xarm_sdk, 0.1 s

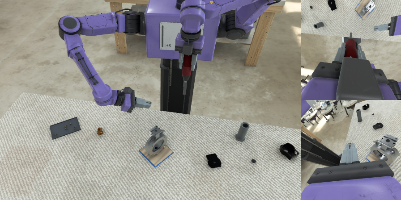R 400 -129 213, -24 86 -45, 97 19 -16, 3. L 388 31 439, 0 0 -100, -17 -98 0, 35. Camera 1136 -5 1008, -69 -10 -72, -12 99 -3
right.set_servo_cartesian([399.8, -129.1, 213.2, -160.4, -61.5, 83.6])
right.set_gripper_position(23)
left.set_servo_cartesian([387.8, 31.0, 439.3, -179.9, 0.1, -10.0])
left.set_gripper_position(319)

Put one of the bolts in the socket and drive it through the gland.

right.set_servo_cartesian([395.8, -57.3, 235.1, -169.4, -73.0, 94.0])
right.set_gripper_position(0)
left.set_servo_cartesian([387.7, 27.9, 442.1, -180.0, 0.0, -9.9])
left.set_gripper_position(228)
